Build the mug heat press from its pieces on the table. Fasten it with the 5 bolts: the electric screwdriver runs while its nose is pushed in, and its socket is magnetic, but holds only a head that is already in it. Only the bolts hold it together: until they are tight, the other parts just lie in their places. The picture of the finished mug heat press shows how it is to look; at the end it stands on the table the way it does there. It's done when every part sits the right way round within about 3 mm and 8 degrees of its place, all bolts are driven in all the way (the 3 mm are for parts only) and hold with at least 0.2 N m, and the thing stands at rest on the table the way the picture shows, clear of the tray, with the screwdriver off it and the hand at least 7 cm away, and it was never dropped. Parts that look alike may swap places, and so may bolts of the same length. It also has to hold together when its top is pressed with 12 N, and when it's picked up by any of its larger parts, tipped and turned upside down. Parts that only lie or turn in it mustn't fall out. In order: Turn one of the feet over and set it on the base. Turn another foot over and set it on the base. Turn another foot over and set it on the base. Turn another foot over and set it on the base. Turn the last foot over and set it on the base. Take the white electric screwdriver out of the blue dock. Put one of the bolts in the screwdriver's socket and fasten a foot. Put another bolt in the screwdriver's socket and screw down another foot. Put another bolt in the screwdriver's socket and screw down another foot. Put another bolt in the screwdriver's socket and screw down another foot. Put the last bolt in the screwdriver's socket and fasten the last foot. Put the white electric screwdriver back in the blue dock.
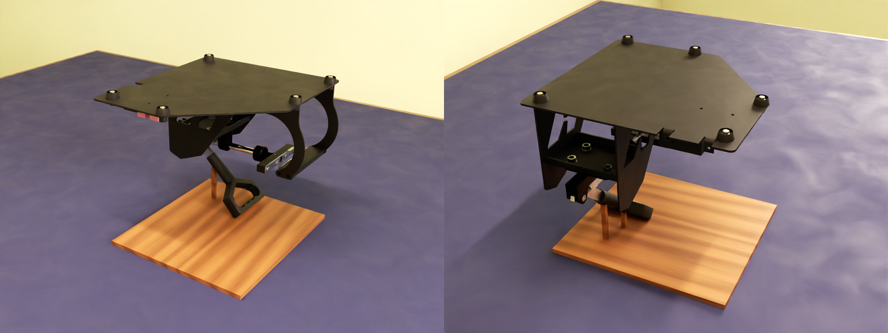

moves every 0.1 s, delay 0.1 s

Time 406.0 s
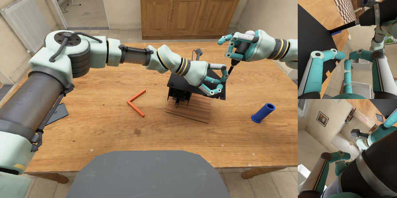C551 R557559362406503533467510406002t500500636i493498583m512485581e632569276 L565590344593534485535407509013t500514632i513493632m487493633e448549326

Ri520518438m467518439
Ri519518439m467517440
Ri519519438m466518439
Ri518518439m467518439
Ri517519436m467517440
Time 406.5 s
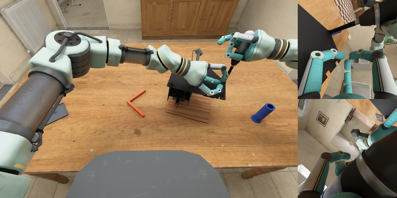C551 R557559362406503533468510406002t500500636i493497583m512484581e632569276 L565590344593534485535407509013t500514632i513493632m487493633e448549326

Ri516519438m466518439
Ri519520438m468517438
Ri517519439m465518440
Ri518521439m468517438
Ri517521440m467519440
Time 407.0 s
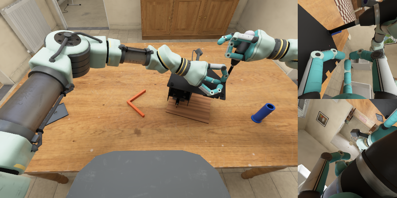C551 R556559362406503533468510406002t500500636i494497583m512484581e632569276 L565590344593534485535407509013t500514632i513493632m487493633e449549326

Ri516521437m465518439
Ri518522439m468517438
Ri517521440m465518440
Ri516522437m468517438
Ri515521438m467519440
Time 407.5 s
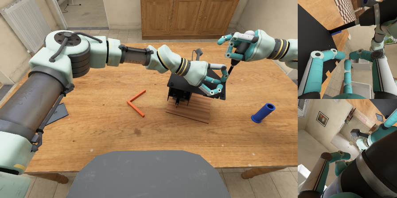C551 R556559362406503533468510406002t500500636i494497583m512484581e632569276 L565590344593534485535407509013t500514632i513493632m487493633e449549326

Ri518521439m466518439
Ri517521440m467518440
Ri518522440m465518439
Ri517521440m468517438
Ri516521438m465518440
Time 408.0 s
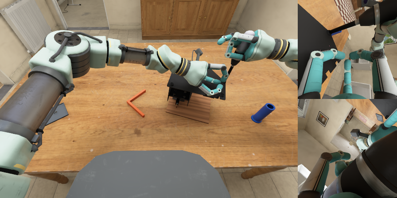C551 R556559362406503533468510406002t500500636i494497583m512484581e632569276 L565590344593534485535407509013t500514632i513493632m487493633e449549326

Ri518522439m468517438
Ri517521440m467519440
Ri516522437m466518439
Ri515521438m467518440
R499502499i518522439m465518439 L498498499
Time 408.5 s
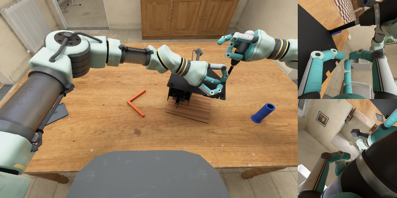C551 R556559362406503533468510406002t500500636i494497583m512484581e632569276 L565590344593534485535407509013t500514632i513493632m487493633e449549326

R499501499i516521440m468517438 L495498500
R499499499i518522440m465518440 L490496501
R499496499i517521440m468517438 L484495501
R499494499i516521438m467519440 L476494502501500501500
R498491498i518522439m466518439 L467496501501500502500
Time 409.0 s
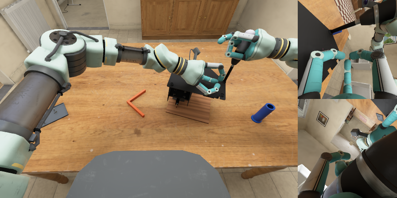C551 R556558362406503533467509406002t500500636i494497583m513484581e632569276 L562589344593534485535407509013t500514632i513493632m487493633e446548326

R494487496i517521440m467519440 L457499500502501503500
R487481493500499501500i516520440m465518440 L449502497502501504500
R478476489500498500500i516518438m468517438 L440502495503501506500
R469476486500497500500i517520438m467518440 L433502495504501507500
R460475483500496500500i517519439m467519440 L430505497504502508500e453477488
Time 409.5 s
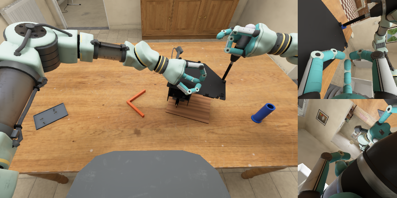C551 R552553360405501532469509405002t500500636i494497583m513484581e632568276 L543590344591539486540409506013t500514632i513493632m487493633e431543325

R453476481500495500500i517520440m465518440 L429507500504502509500
R447478478500494499500i516520437m468517438 L430507500504502510500
R444480476500492499500i516521437m467518440 L430506499505502511500
R441480475500491499500i515520438m467519440 L430506498505503511500
R440478476501491499500i517522439m465518440 L430506498505503511500
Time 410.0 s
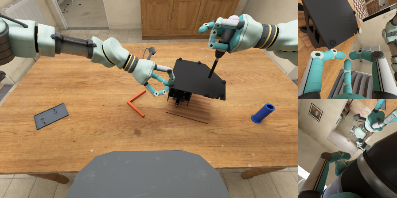C551 R533545352403501524476508403002t500500636i494497583m513484581e629566282 L515593344585552487552415499013t500514632i513493632m487493633e412534319

R440477477501491499500m468517438 L430508497505503512500e468480479
R441477478501491499500i516521440m467518440 L431508497506503512500
R441477476500490499500i518522439m467519440 L432508497506503513500e469488478
R440477474500491499500i517522439m465518440 L432507498506504513500e466498477
R438475474500491500500i515521437m468517438 L430507499505504513500e464506476
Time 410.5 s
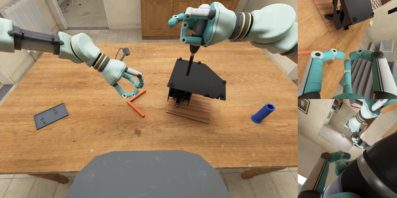C551 R509536343401501511490509401002t500500636i494497583m513484581e621561295 L487597344574566488565425490013t500514632i513493632m487493633e397526309

R439475474501492500500i516521440m467518440 L429507500505504513500e464512476
R442477476501493499500m467519440 L430508500505504514500e467513476
R449480478500495499500i515522437m465518440 L432510500505504514500
R461486482500497499500i517522439m468517438 L433510498505504515500e475509478
R474490486m465518440 L434509497505504514500e476510478
